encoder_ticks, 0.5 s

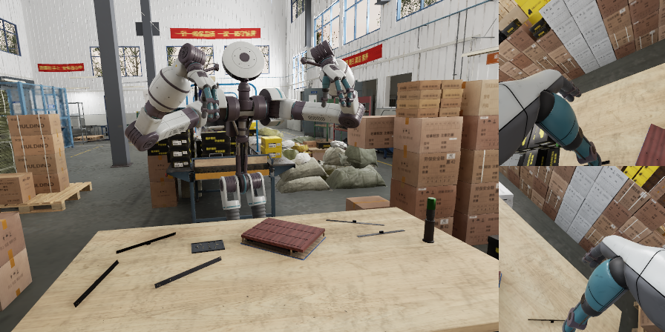R joints 68 57 -22 112 63 -105 31, 619 -386 605, 0 0 -100, 100 0 0, 119, tips 21 -13 152, 30 130 154, 6 130 155. L joints 86 35 -44 108 56 -111 50, 673 144 631, 0 0 -100, -100 0 0, 119, tips 21 14 152, 30 -130 154, 6 -130 154. Torso joints 568. Base. Camera 1761 -704 630, -91 38 -19, 39 92 -3
2818,2696,1795,3322,2770,851,2406,119,21,-13,152,30,130,154,6,130,155,3024,2450,1546,3271,2684,789,2615,119,21,14,152,30,-130,154,6,-130,154,568,0,0,2048

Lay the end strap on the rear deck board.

2818,2696,1795,3322,2770,851,2406,119,21,-13,152,30,130,154,6,130,155,3024,2450,1546,3271,2684,789,2615,85,21,14,152,22,-130,153,8,-54,97,568,0,0,2048
